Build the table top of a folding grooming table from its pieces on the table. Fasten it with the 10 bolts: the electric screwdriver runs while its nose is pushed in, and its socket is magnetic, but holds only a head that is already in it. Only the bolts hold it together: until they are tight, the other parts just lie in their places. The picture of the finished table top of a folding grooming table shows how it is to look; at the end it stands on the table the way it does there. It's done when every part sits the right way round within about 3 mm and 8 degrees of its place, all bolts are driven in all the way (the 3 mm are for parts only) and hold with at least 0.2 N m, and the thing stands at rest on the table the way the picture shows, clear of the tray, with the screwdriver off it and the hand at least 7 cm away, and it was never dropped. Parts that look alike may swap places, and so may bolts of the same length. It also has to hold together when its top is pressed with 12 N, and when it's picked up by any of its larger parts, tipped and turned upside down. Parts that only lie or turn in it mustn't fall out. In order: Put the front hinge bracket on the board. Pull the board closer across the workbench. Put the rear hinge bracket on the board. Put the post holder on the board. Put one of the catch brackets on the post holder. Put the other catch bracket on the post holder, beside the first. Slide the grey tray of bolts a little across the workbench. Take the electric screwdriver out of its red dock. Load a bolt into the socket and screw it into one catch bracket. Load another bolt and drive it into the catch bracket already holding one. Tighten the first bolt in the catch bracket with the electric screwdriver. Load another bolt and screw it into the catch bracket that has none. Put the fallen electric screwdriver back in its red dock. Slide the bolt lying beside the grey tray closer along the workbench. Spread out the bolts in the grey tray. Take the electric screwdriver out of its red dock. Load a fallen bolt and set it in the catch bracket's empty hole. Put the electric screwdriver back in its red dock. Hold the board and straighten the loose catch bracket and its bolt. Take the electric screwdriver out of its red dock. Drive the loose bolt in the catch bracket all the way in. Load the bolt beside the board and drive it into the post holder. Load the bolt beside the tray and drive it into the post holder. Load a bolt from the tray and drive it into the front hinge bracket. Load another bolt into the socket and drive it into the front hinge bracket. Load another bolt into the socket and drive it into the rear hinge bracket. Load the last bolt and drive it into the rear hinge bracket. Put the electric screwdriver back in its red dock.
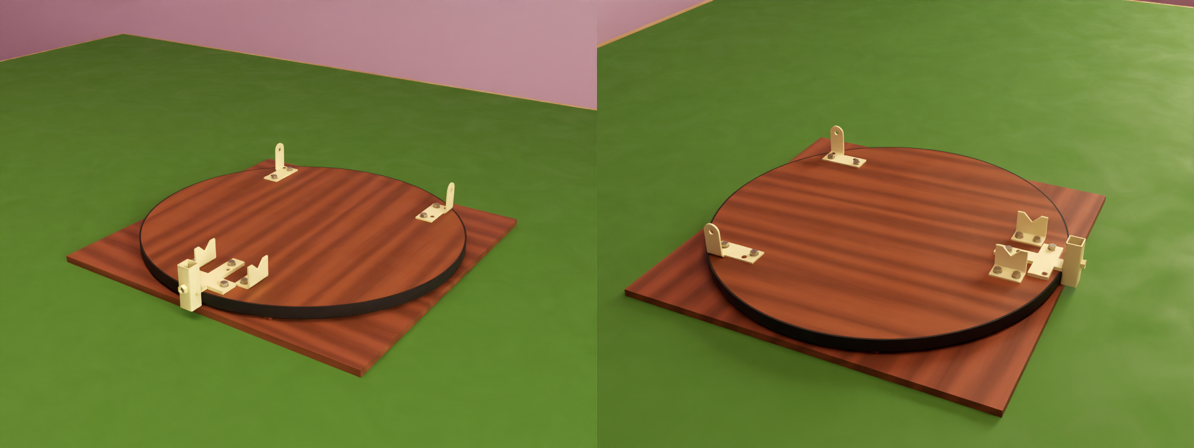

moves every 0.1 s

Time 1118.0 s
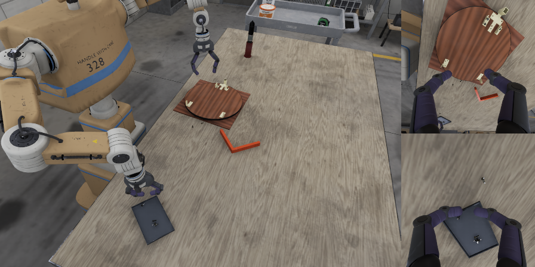C545 R452698373508599511599490512019t500482630i500518631e396612354 L503661517510599486599491509063t500540646i500460646e480578576

R490497485491467504500e513484504
R491497488492472504500
R494497491494479503500
R496498495496487502500
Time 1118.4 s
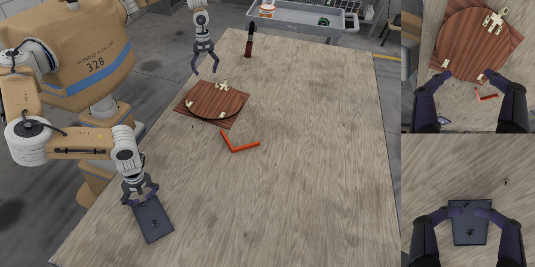C545 R449697368501600503587498548019t500482630i500518631e399607355 L503661517510599486599491509063t500540646i500460646e480578576

R497499498498494501500
hold
R499499501
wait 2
R499498501
hold
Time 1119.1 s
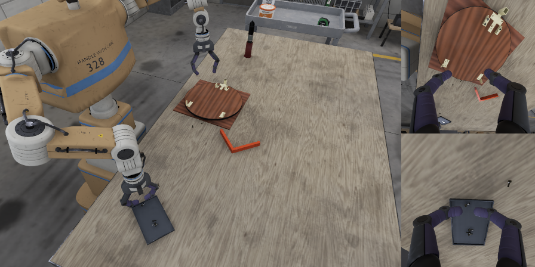C545 R448697367500600502586499551019t500482630i500518631e400607355 L503661517510599486599491509063t500540646i500460646e480578576

hold
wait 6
R499502500
R500509499
R500512498
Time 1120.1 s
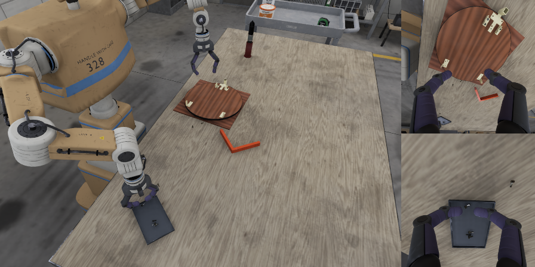C545 R449700367500600502586499551019t500482630i500518631e400608356 L503661517510599486599491509063t500540646i500460646e480578576

R499509499500501500500
R498506500
R499505500
R499503500
